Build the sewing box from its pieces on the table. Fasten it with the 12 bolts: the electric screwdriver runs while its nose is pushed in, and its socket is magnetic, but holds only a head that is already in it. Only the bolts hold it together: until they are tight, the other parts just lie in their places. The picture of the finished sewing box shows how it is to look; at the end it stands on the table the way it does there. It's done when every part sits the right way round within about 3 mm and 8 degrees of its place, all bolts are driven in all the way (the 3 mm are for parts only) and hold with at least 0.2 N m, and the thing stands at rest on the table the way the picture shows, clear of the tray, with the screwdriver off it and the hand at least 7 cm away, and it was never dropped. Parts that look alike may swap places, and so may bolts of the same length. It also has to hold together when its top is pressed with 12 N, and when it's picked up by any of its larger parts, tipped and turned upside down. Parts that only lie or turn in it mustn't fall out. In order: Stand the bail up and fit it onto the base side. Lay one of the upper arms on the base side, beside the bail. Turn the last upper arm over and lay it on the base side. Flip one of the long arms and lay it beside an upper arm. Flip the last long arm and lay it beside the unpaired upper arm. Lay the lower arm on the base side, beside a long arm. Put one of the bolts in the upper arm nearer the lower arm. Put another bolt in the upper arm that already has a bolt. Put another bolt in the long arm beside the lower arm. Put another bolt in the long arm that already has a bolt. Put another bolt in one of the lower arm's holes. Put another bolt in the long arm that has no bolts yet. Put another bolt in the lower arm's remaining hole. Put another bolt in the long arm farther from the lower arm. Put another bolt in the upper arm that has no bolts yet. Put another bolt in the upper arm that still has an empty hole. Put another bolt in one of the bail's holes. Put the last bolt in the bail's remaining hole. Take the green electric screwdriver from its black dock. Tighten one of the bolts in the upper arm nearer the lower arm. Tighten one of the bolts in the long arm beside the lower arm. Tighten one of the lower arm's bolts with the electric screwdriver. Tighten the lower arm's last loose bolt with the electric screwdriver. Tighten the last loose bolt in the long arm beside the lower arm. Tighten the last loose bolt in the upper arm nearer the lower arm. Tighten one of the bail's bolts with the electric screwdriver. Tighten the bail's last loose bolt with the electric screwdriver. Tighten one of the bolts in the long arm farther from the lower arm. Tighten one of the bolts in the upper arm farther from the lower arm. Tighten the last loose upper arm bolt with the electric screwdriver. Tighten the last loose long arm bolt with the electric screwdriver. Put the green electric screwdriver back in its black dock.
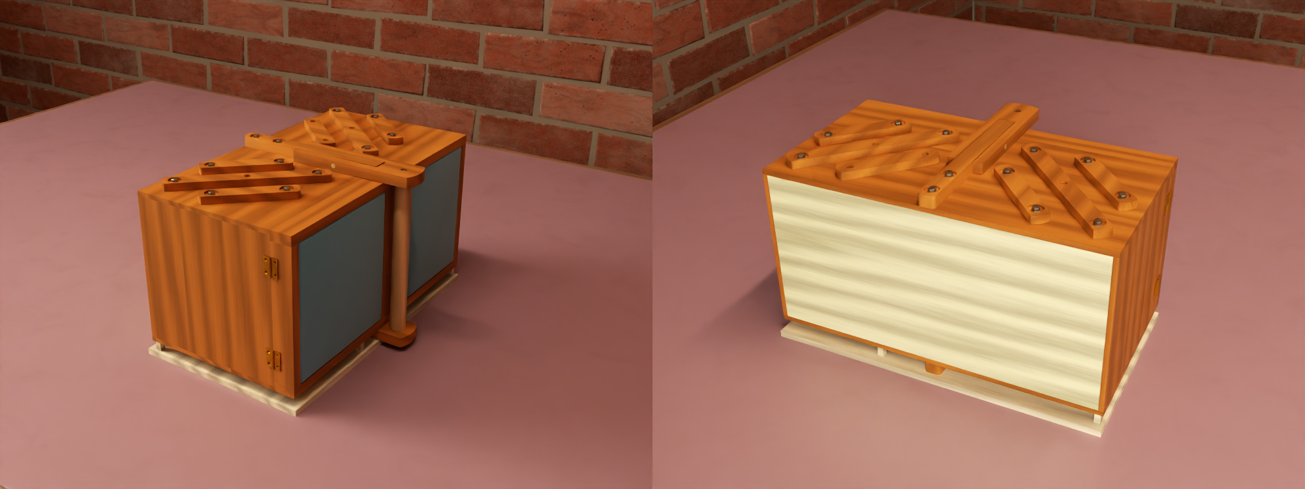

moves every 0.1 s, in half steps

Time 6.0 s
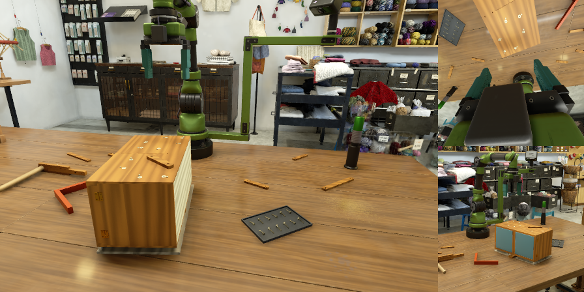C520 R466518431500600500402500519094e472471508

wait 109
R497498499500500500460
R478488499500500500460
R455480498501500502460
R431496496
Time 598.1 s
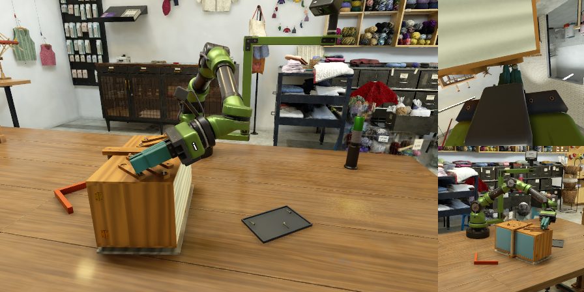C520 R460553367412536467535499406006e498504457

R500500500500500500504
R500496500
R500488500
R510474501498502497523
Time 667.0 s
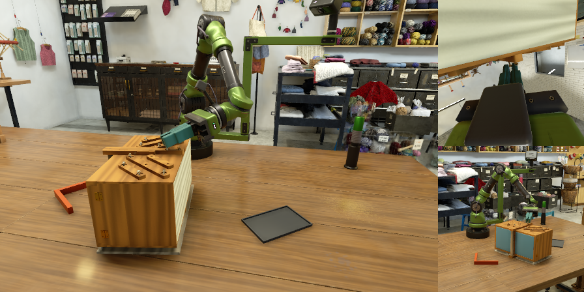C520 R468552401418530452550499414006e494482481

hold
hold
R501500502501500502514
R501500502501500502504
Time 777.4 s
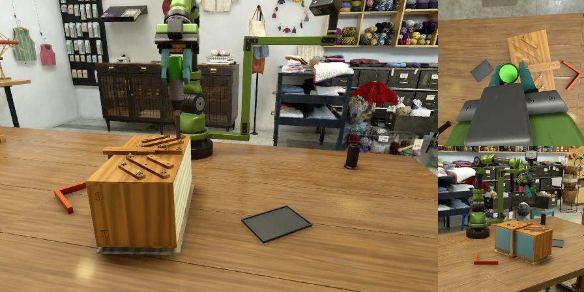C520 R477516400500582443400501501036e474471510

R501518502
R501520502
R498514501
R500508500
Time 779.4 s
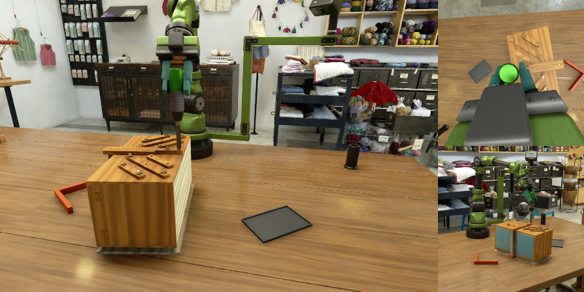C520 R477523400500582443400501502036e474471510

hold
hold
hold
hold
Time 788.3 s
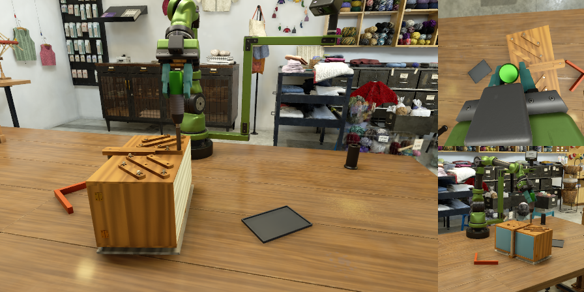C520 R477524400500582443400501502036e473471510

hold
hold
hold
hold
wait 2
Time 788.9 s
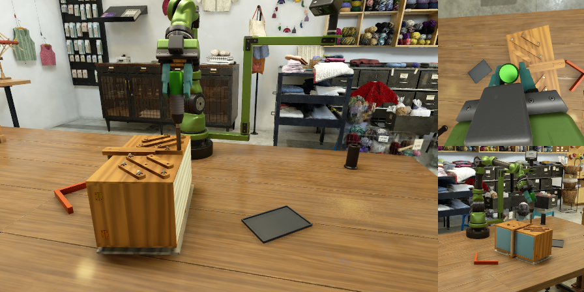C520 R477524400500582443400501502036e473471510

hold
hold
hold
hold
hold
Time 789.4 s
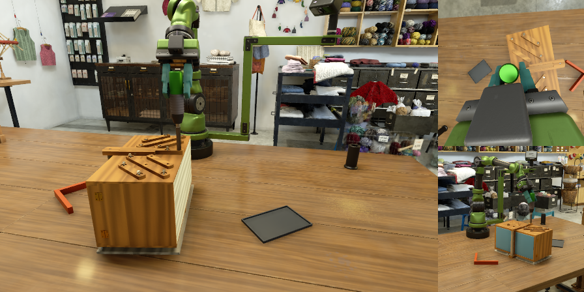C520 R477524400500582443400501502036e473471510

hold
hold
hold
hold
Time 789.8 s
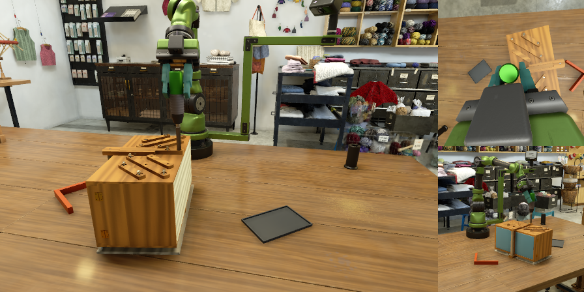C520 R477524400500582443400501502036e473471510

hold
hold
hold
hold
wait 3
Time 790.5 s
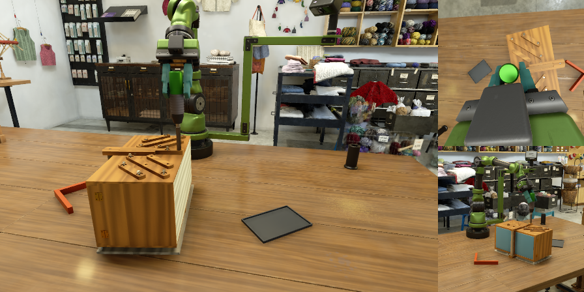C520 R477524400500582443400501502036e473471510

hold
hold
hold
hold
hold
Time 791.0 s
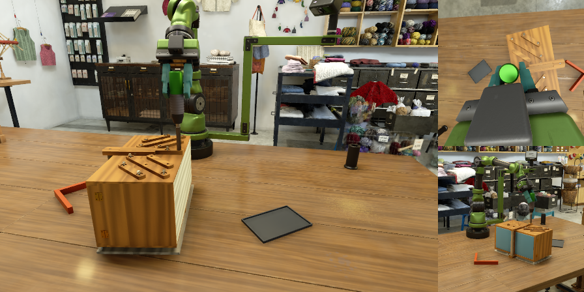C520 R477524400500582443400501502036e473471510

hold
hold
hold
hold
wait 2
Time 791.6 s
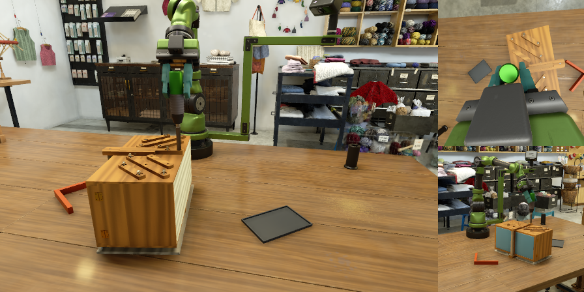C520 R477524400500582443400501502036e473471510

hold
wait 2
R500506500
R498498501
R499488503
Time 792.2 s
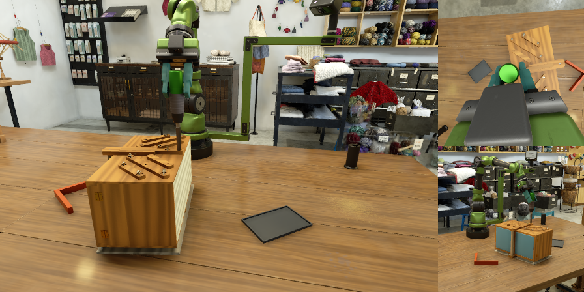C520 R477524400500582443400501502036e474471510

R501486502
R496476500
R484462500
R469460499
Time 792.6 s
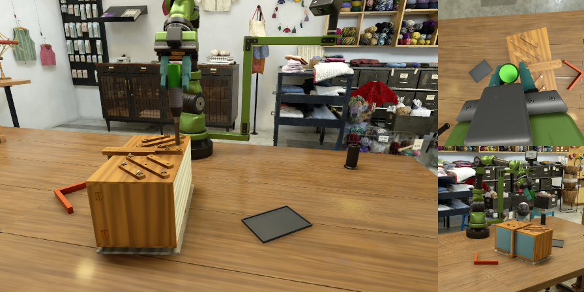C520 R476519400500582443400501502036e473471510

R466476501
R470494501
R484502500
hold
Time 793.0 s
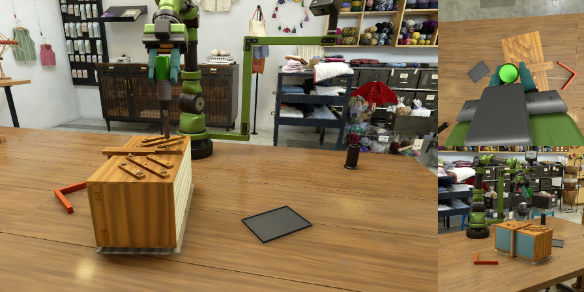C520 R470517400500582443400501502036e473471510

hold
hold
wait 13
R501506502
R501516502
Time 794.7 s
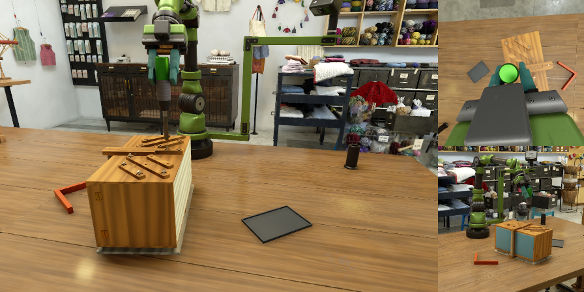C520 R470517400500582443400501502036e473471510

R501518502
R501514502
R500508500
R500508500
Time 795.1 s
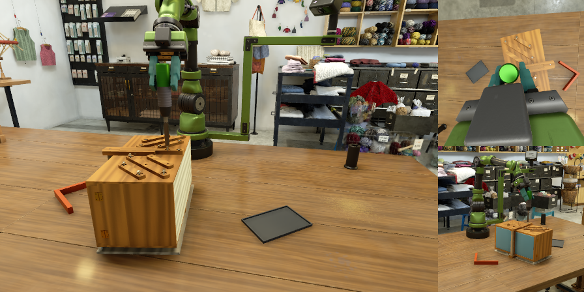C520 R470520400500582443400501502036e473471510

R502506499
R501502497
hold
R499502498
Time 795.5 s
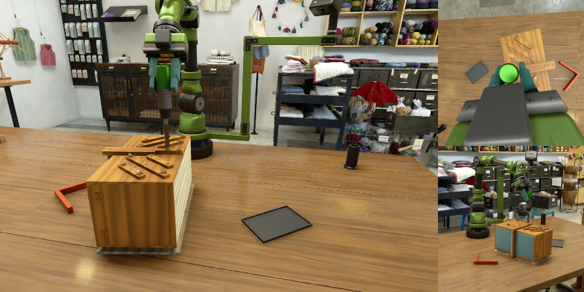C520 R470521400500582443400501502036e473471510

R499504498
R500506500
R500510500
R500510500
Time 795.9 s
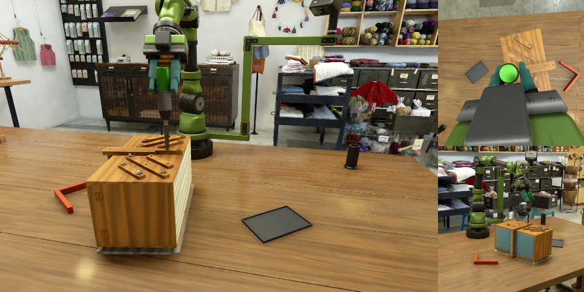C520 R470522400500582443400501502036e473471510

R500508500
R500510500
hold
hold
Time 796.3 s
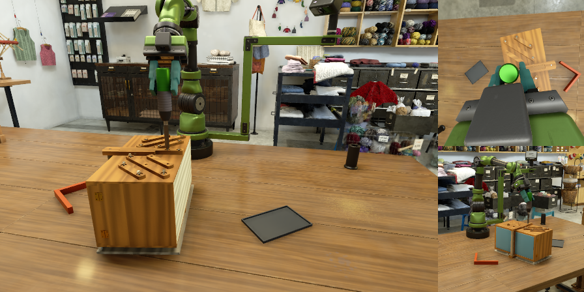C520 R470523400500582443400501502036e473471510

hold
hold
hold
hold
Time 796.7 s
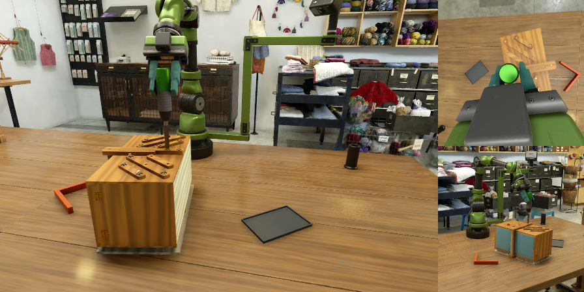C520 R470523400500582443400501502036e473471510

hold
hold
hold
R500508500
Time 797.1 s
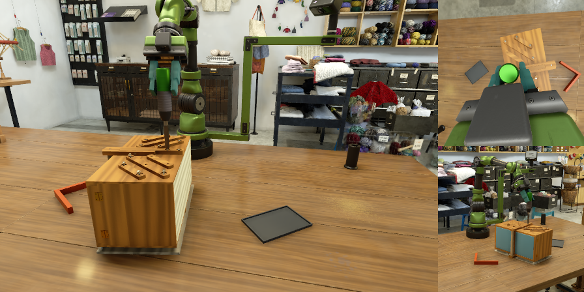C520 R470523400500582443400501502036e473471510

hold
R500508500
hold
hold
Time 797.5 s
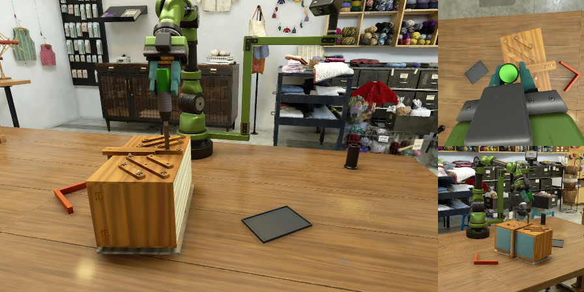C520 R470523400500582443400501502036e473471510

R500510500
hold
hold
hold
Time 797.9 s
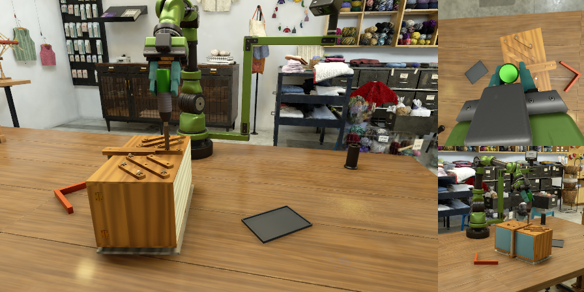C520 R470523400500582443400501502036e473471510

hold
hold
hold
hold
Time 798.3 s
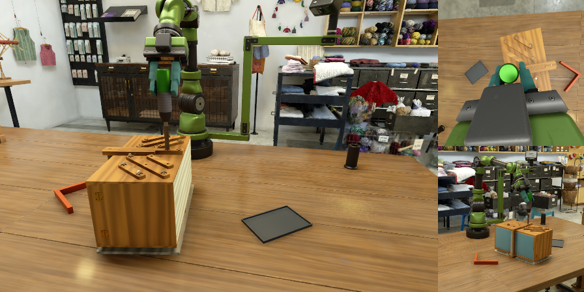C520 R470523400500582443400501502036e473471510

hold
R500508500
hold
hold
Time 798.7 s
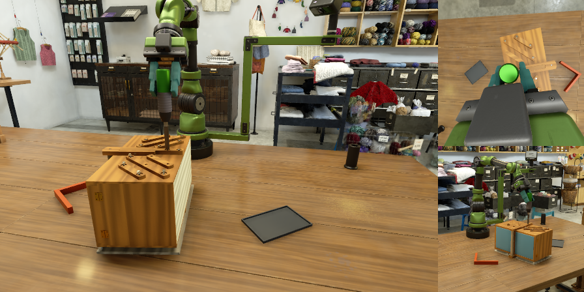C520 R470523400500582443400501502036e473471510

R500510500
R500512500
hold
hold
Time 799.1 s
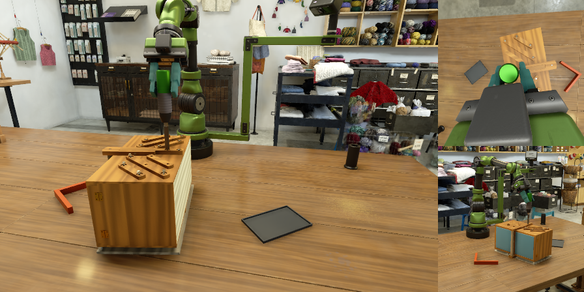C520 R470524400500582443400501502036e473471510

hold
hold
hold
R500510500
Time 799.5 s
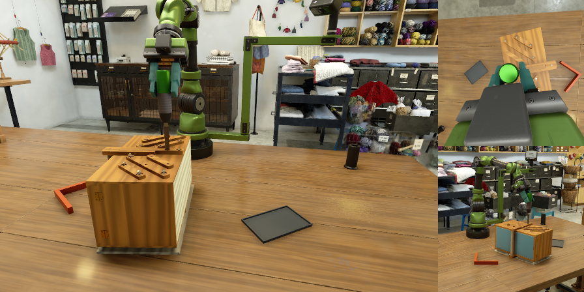C520 R470524400500582443400501502036e473471510

hold
hold
hold
hold
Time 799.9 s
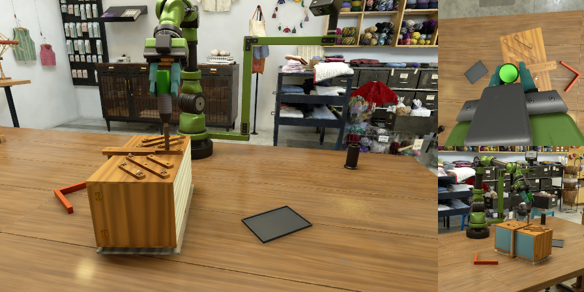C520 R470524400500582443400501502036e473471510

hold
hold
hold
hold
